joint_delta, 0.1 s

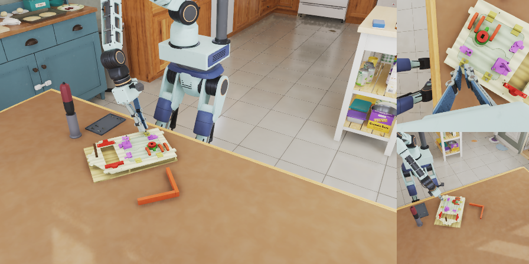R joints 22 51 31 106 -11 32 -93, 485 107 56, -8 31 -95, 98 21 -1, 10. Torso joints 374. Base. Camera 1338 923 773, -71 -46 -54, -54 84 0

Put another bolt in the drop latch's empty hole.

R505490505504503507500514 B500500500
